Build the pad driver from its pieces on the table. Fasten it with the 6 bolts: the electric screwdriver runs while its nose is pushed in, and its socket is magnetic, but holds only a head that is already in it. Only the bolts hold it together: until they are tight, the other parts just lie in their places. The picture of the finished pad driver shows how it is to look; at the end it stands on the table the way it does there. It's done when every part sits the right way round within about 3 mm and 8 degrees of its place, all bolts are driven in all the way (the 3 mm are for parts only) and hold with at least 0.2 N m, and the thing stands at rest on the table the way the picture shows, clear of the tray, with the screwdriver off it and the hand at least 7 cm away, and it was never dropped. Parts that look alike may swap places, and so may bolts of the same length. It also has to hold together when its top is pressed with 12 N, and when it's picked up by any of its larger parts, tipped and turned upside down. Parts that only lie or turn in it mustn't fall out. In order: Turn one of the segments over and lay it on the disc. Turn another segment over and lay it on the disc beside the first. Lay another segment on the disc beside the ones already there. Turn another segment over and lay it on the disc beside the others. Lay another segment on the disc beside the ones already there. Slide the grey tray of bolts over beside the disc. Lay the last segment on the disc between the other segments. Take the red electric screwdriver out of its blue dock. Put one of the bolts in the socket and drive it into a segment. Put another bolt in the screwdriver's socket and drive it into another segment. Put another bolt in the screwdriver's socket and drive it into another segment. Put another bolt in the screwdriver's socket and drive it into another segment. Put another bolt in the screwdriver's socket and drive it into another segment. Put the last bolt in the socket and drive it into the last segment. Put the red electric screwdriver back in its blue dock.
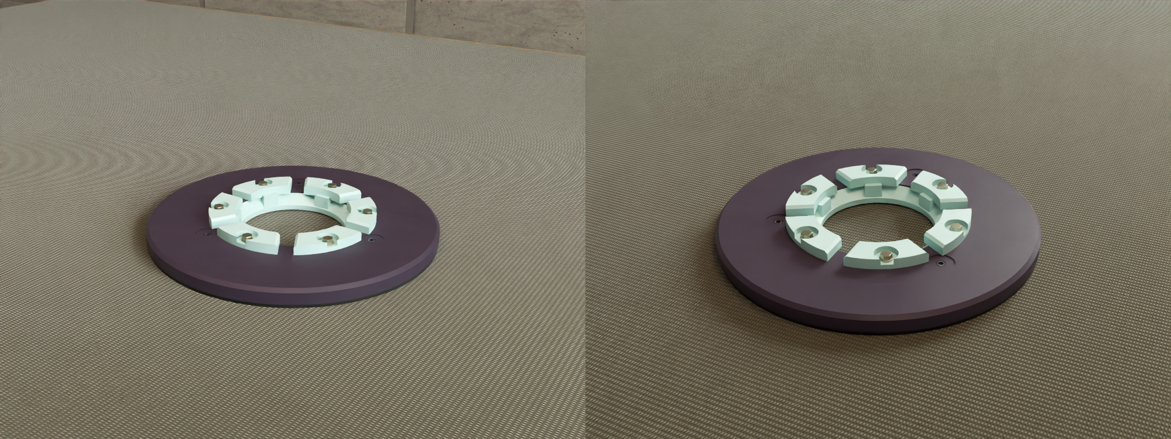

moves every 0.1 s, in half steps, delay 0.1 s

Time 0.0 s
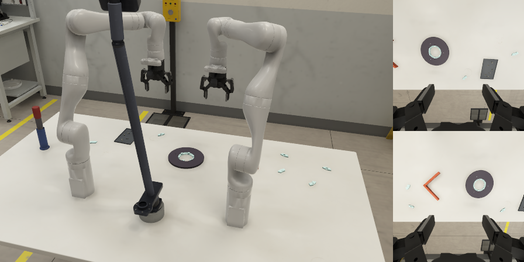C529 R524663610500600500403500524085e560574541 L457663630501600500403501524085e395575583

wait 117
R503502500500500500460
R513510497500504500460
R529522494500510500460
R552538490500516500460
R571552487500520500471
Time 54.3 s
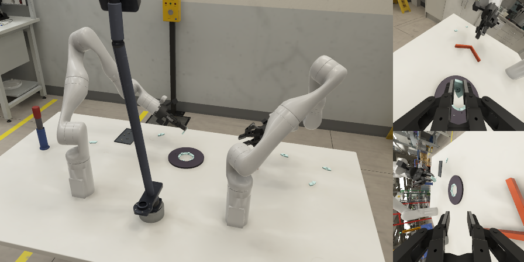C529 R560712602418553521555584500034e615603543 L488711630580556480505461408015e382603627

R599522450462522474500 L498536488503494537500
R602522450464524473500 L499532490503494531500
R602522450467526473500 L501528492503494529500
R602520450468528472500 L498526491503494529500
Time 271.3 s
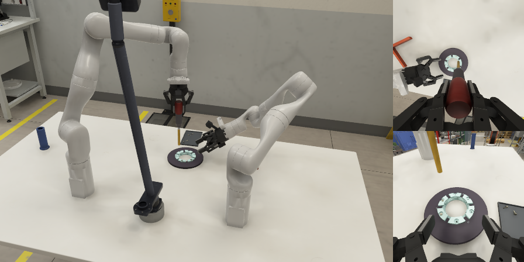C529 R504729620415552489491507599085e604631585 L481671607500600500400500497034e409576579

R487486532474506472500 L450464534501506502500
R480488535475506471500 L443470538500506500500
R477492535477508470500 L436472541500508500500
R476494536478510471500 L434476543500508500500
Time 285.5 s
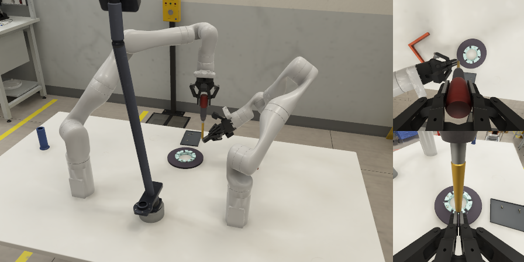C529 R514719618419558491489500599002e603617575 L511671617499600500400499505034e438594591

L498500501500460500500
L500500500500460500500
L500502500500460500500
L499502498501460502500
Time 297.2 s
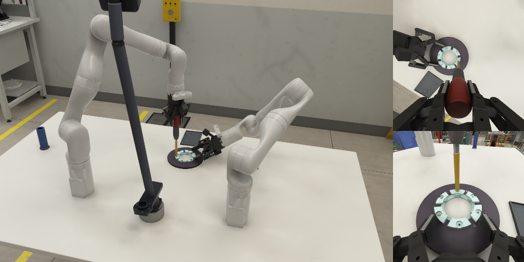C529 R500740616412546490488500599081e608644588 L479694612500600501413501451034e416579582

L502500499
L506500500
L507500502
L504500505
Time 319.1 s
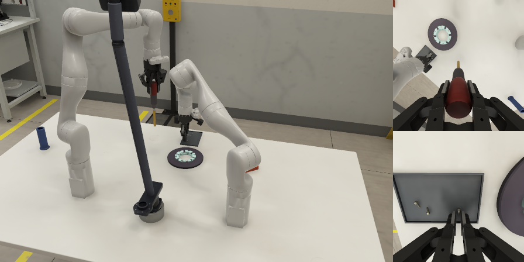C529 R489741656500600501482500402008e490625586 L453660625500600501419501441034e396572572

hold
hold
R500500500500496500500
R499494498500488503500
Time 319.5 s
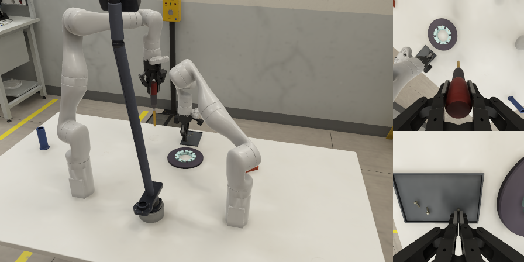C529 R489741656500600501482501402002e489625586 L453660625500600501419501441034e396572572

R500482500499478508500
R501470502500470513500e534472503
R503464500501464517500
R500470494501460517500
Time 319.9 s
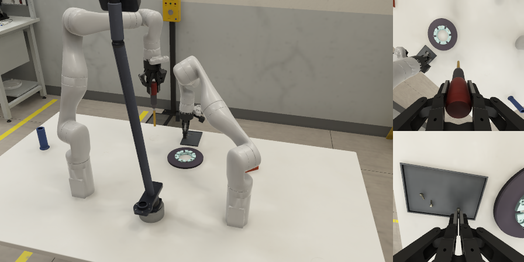C529 R489737656493600500500500400002e494621587 L453660625500600501419501441034e396572572

R506470495503460516500
R505470493504462517500
R509474492504464517500
R511478491506464516500
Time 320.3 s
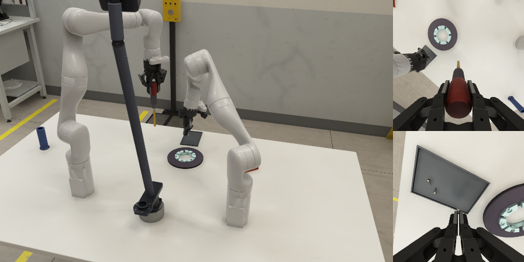C529 R490731654481598499528504404002e504614587 L453660625500600501419501441034e396572572

R511480488506464516500
R514482488509464516500
R515484487509466516500
R516488484509466516500
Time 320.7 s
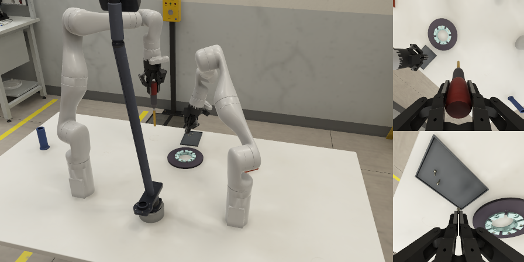C529 R493727652469595498554516418002e518608588 L453660625500600501419501441034e396572572

R517490483510468515500
R517492483511468517500
R517492483511468517500
R523496481513470515500e545492501
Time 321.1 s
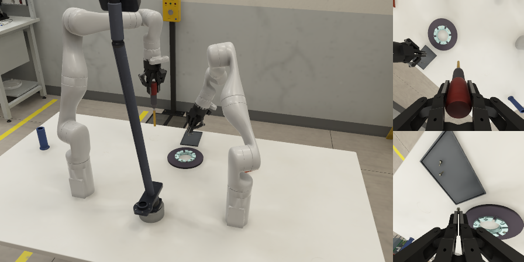C529 R496725649460592497569527432002e526605588 L453660625500600501419501441034e396572572

R523496481513470515500
R522496479513470515500
R524498479513470515500
R522496479516472516500
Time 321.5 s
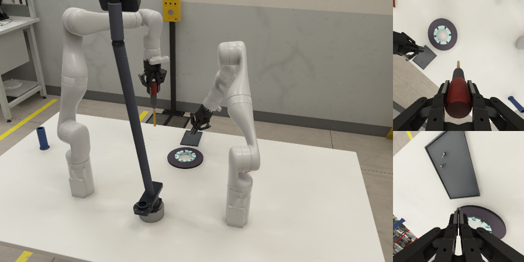C529 R501724644452587495578541452002e536603588 L453660625500600501419501441034e396572572

R522496479516472516500
R522496479517472517500
R522498479517472517500
R523498478517472517500
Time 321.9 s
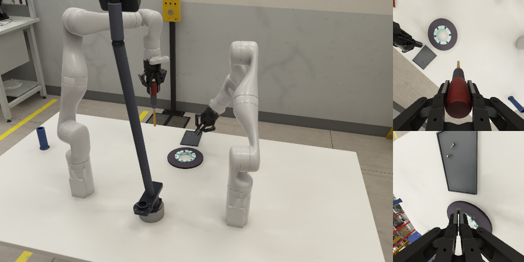C529 R505723640443582495580554475002e548603588 L453660625500600501419501441034e396572572

R520496478519472516500
R524496479520472517500
R524498479521472519500
R527500477523474518500
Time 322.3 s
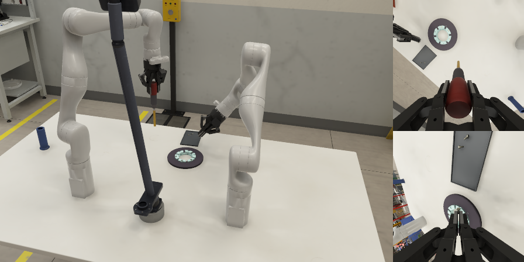C529 R511723635434574493574567504002e563605587 L453660625500600501419501441034e396572572

R525496477523474518500
R523498475524474519500
R525500477524474519500
R525496477527474519500
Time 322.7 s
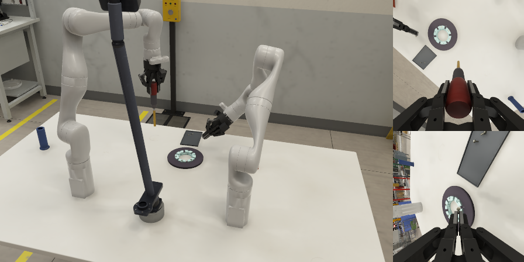C529 R515722630427567493564572527002e572607586 L453660625500600501419501441034e396572572

R525496477528474521500 L507498499
R525500477530476520500 L521500498
R520500478531476521500 L545500494
R513496478531476521500 L572498489
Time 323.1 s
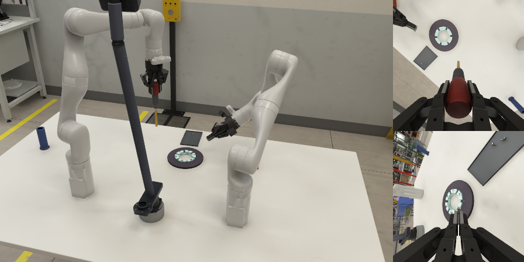C529 R520722625418557492543570556002e589613584 L458660625500600501419501441034e399573574

R510496481534476521500 L593498487
R504496483537476521500 L603500486500500500500
R500498484536478524500 L603500486
R494498487538480523500 L605500485
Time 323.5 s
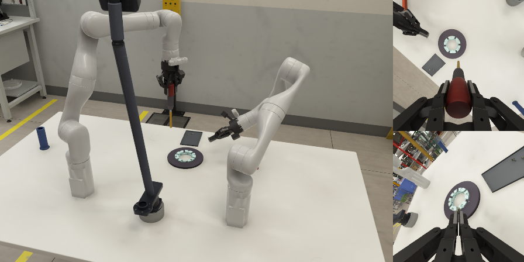C529 R522721622412547491524560577002e598619582 L476660622499600501419500441034e408576580

R492500488541480523500 L608500482
R488498489542482525500 L608500485
R484500490542484525500 L602502484
R477500491542484525500e533558501 L582508486
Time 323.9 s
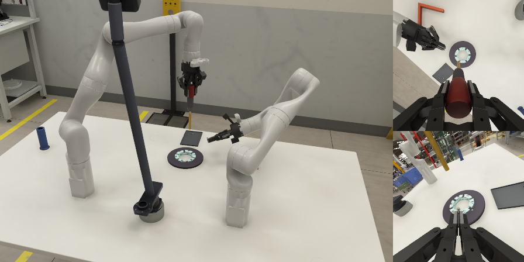C529 R520720619407534491504536593002e609630580 L499660619499600501419500441034e426585586

R475500495541486523500 L559516489
R477500498535490520500 L536524496
R482502497527492516500 L520528499
R487502498519494510500 L507526502
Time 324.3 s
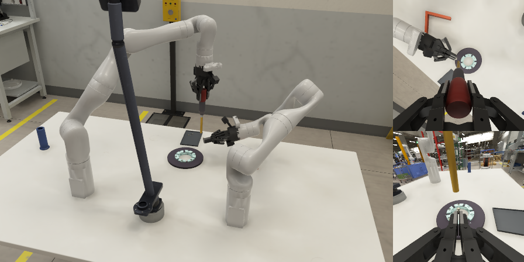C529 R515720618403522489491508599002e615642581 L510664617499600501419500441034e438592588

R492500499511498507500 L503518500
R497498500505500503500 L500512500
R499500498 L500506500
R501498502 Le499496493
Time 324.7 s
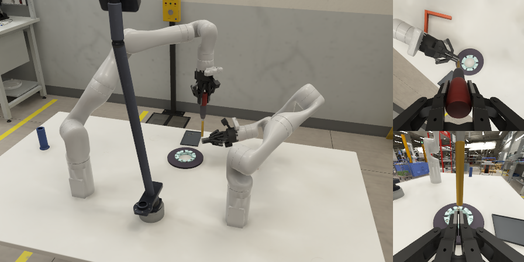C529 R513720618402518489489500599002e617647581 L511668617500600501419500441034e438593588

hold
hold
hold
hold
hold
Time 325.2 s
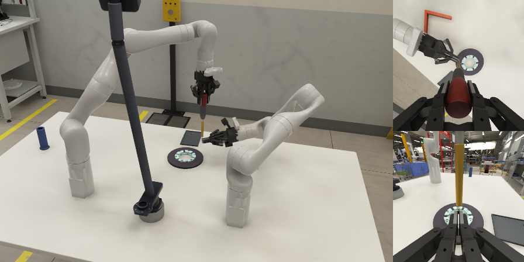C529 R513720618402519489489500599002e617647581 L511668617500600501419501441034e438592587

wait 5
L500500500
L500504497
L500508497
L502508499
L500506500
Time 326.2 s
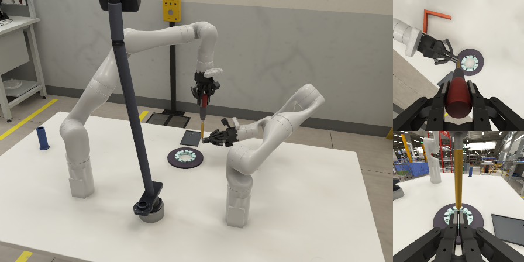C529 R513720618402519489489500599002e617647581 L511670617500600501419500441034e438592587

hold
L499500498
L500498497
L502498499
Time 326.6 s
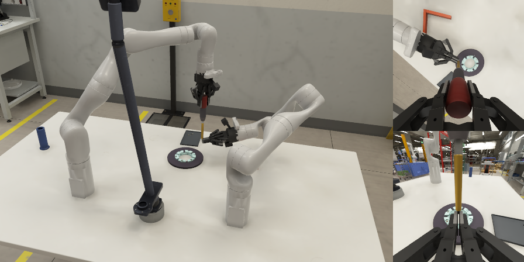C529 R513720618402519489489500599002e617647581 L511671616500600501419501441034e438592587

L503498500
L501498504
L498498504
L497498503
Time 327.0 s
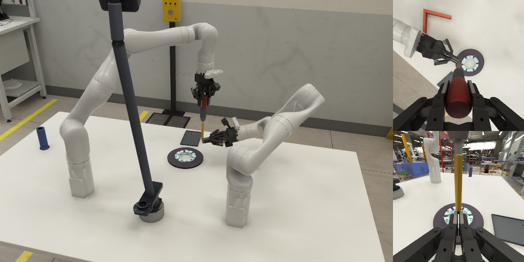C529 R513720618402519489489500599002e617647581 L511671617500600501419500441034e439593588

L496498501
L497498497
hold
R500500500 L500498497501514502500
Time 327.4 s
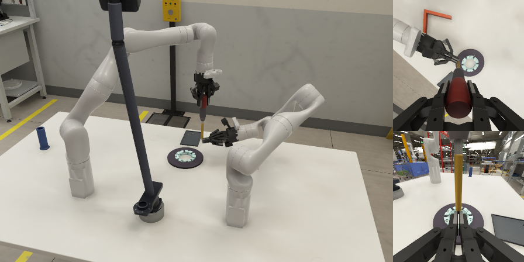C529 R513720618402519489489500599002e617647581 L510671617501600501419501441034e438592588

L502500499500530503500
L501500502498538501500
L501500502498540501500
L500498500500540500500
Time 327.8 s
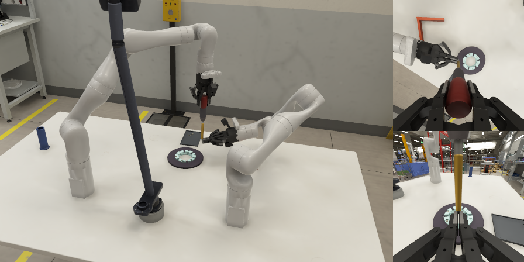C529 R513720618402519489489500599002e617647581 L511671617500600501408500460034e438593588

L499498498500540500500
L498498501500540500500
L500498500500540500500
L500500500500540500500
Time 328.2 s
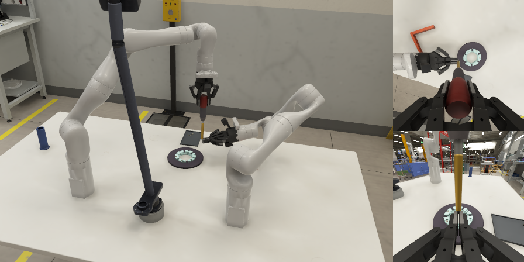C529 R513720618402519489489500599002e617647581 L510671617500600501401500489034e437593590

L498498501500538500500
L500498503500538500500
L500498500500540500500
L500498500500540500500
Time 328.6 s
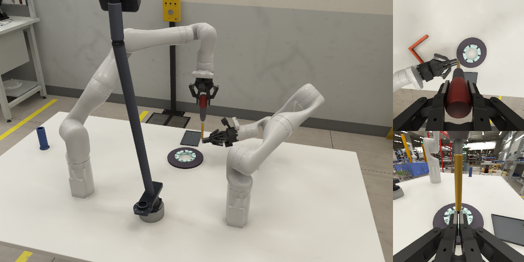C529 R513720618402519489489500599002e617647581 L510671617500600500402500522034e436594592

L502498499500538500500
L500500500500526500500
hold
hold
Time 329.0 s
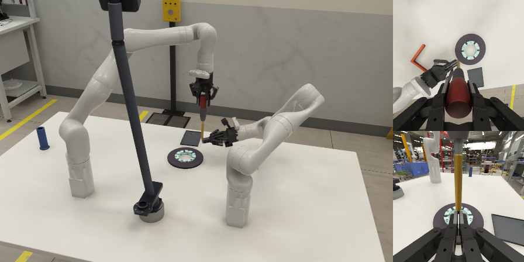C529 R513720618402519489489500599001e617647581 L510671617500600500408500540034e436594593

L500498500500500500500
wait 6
R500500500500500500510
hold
hold
hold
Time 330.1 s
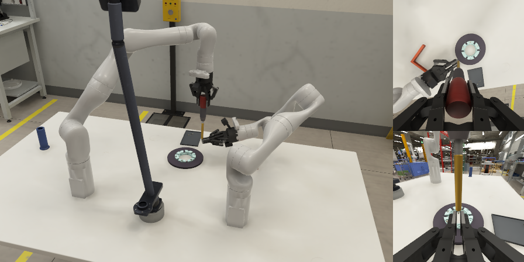C529 R513720618402519489489500599015e617647581 L510671617500600500408500540034e436594593

R500502500500500500540
R504510502502500496540
R507522502501500492540 L497500500
R497532500501500486526 L486502502
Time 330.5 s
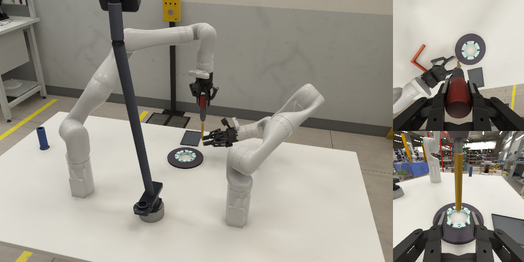C529 R513721618403520489489500599054e617647581 L510671617500600500408500540034e436594593

R481542496501500483500 L470504507
R452542493503500479500 L446508514
R434542493502500477500 L426514518
R438540492502500477500 L419520522
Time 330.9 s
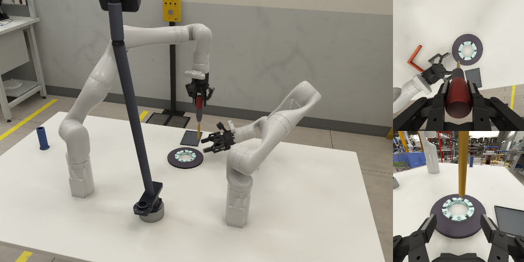C529 R509729618406531490489500599080e613644584 L504673618500600501408500540034e430590594

R466544494502502477500 L420522520
R486538499503502482500 L432528516500500500500
R493530498501500489500 L449534511
R500524500500500494500 L468540506
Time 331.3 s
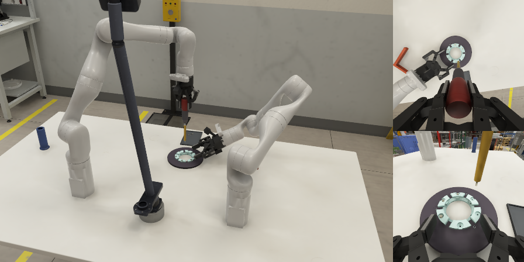C529 R500739616411545490489500599080e604640589 L486679623501600501408501540034e415583593

R500516500 L478544505
R499514498 L490540503
L496536501
L500524500
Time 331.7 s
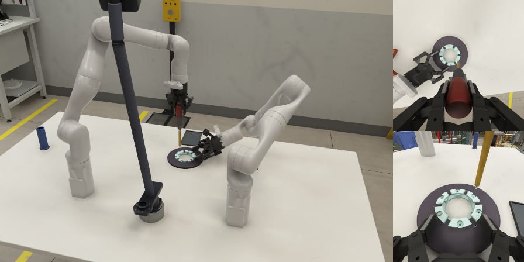C529 R500740616412546490489500599081e604641590 L483687624500600501408500540034e414583594

L500516500
hold
hold
hold
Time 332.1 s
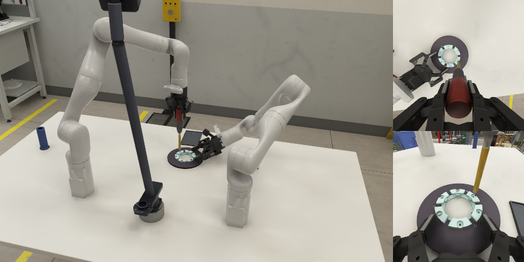C529 R500740616412546490489500599081e604641590 L483691624500600501408500540034e415584595

hold
hold
hold
hold
hold
L500500500
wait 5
L502500499
L503504497
L502506499
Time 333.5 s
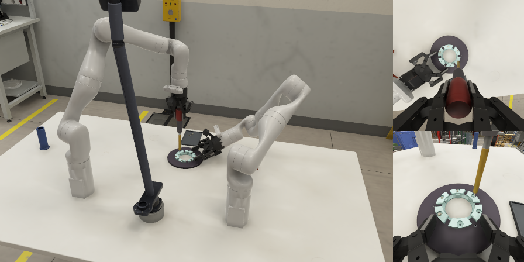C529 R500740616412546490489500599081e604641590 L483692624500600501408500540034e415584595

L500504500
L500502500
hold
hold
hold
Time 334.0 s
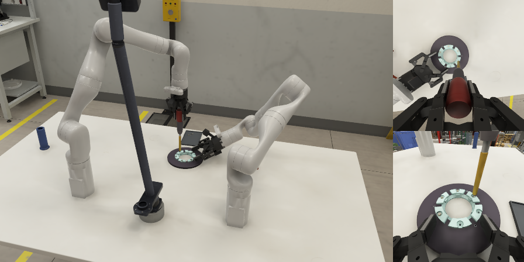C529 R500740616412546490489500599081e604641590 L483693623500600501408500540034e415585595

L502502499
hold
L500502497
L500502497
hold
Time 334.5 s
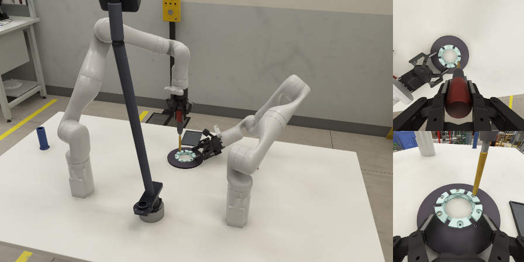C529 R500740616412546490489500599081e604641590 L483693623500600501408500540034e415585595

L502502499
hold
L500502503
L498500504
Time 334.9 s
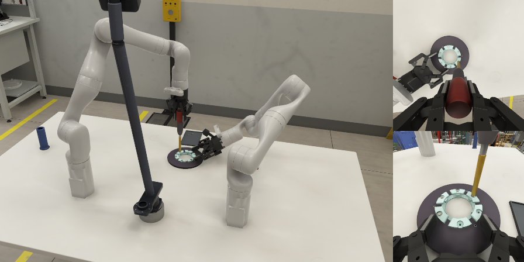C529 R500740616412546490489500599081e604641590 L483693623500600501408500540034e416585596

hold
hold
L500498500
hold
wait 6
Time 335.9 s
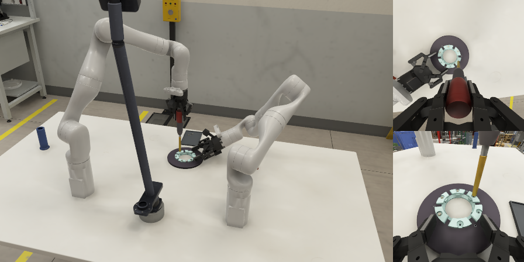C529 R500740616412546490489500599081e604641590 L483694623500600501408500540034e415585596

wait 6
Le502496493
L500500500
L502500499
L502502499
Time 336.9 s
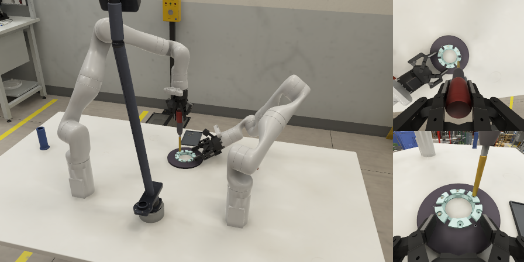C529 R500740616412546490489500599081e604641590 L483694623500600501408500540034e416585595

L500502500
L497502503
L496502501
hold
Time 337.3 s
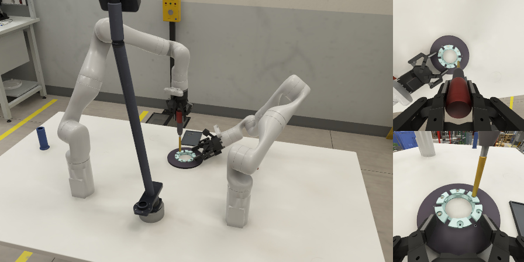C529 R500740616412546490489500599081e604641590 L483694623501600500408500540034e416585595

L502502496
L503502495
L505502496
L501502502
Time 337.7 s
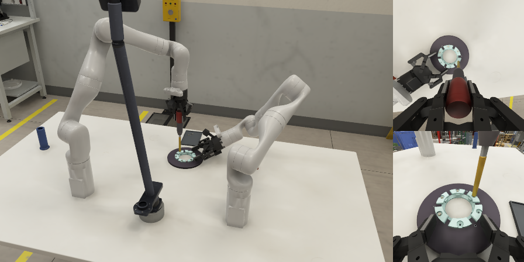C529 R500740616412546490489500599081e604641590 L483694623500600501408500540034e416584595

L500502506
L497502505
L497502505
L495502504
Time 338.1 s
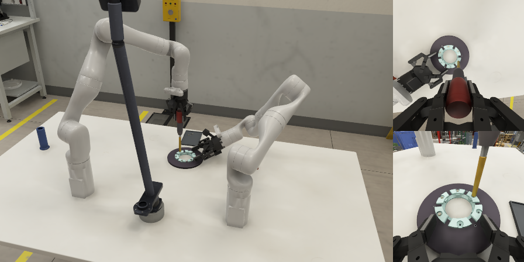C529 R500740616412546490489500599081e604641590 L483694623500600500408500540034e416585595

hold
hold
hold
hold
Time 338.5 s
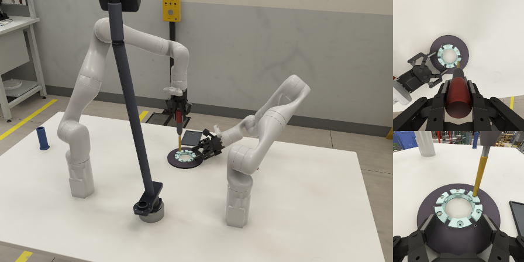C529 R500740616412546490489500599081e604641590 L482694624501600500408501540034e415585595

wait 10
L499500498
L502498496
L503498495
L503500495
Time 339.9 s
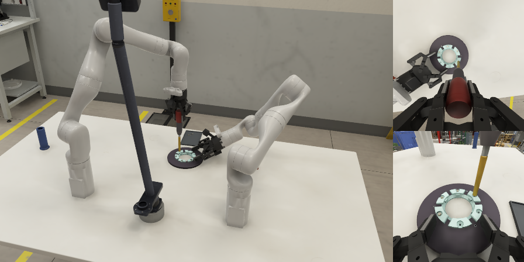C529 R500740616412546490489500599081e604641590 L482694624501600501408500540034e415584595

L500500500
L497498503
L498500504
L503500503500500500500
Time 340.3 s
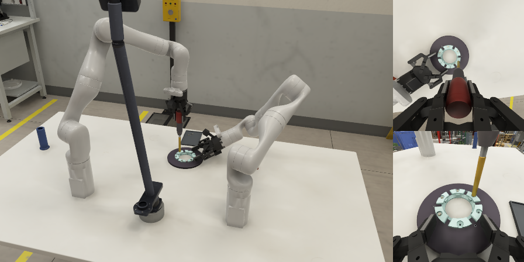C529 R500740616412546490489500599081e604641590 L482694623501600501408500540034e415584595

L504500499
L505500496
L502500496
L500500497
